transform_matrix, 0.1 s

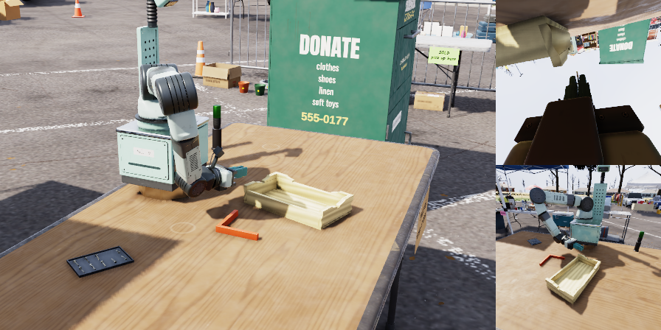R 270 22 103, 34 94 -10, -94 34 0, 6. Camera 987 -1631 770, -37 87 -34, 92 39 2
matrix: -0.037 -0.941 0.337 0.270 -0.095 0.339 0.936 0.022 -0.995 0.003 -0.102 0.103; gripper: 0.006

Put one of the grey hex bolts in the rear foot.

matrix: -0.036 -0.941 0.338 0.276 -0.095 0.340 0.936 0.020 -0.995 0.002 -0.102 0.101; gripper: 0.000
